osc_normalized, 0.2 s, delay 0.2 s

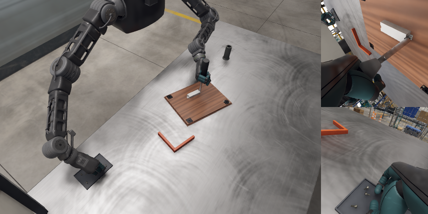R 421 -672 18, -8 25 -97, 96 29 0, 6, tips 17 32 106, 18 62 108, 7 44 74, -10 40 66. L 533 21 133, 96 8 -26, 1 94 34, 0, tips 36 -64 102, 20 -34 73, 6 -34 72, -9 -30 68. Base. Camera 936 -801 962, -45 47 -76, 72 69 0

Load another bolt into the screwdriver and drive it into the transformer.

[0.000, 0.000, 0.000, 0.000, 0.000, 0.000, 0.86, 0.000, 0.000, 0.000, 0.000, 0.000, 0.000, 0.000, 0.000, 0.000, 0.000, 0.000, 0.000, -0.004, 0.005, 0.012, 0.000, 0.000, 0.000, 1.00, 0.000, 0.000, 0.000, 0.000, 0.000, 0.000, 0.000, 0.000, 0.000, 0.000, 0.000, 0.000, 0.000, 0.000, 0.000]
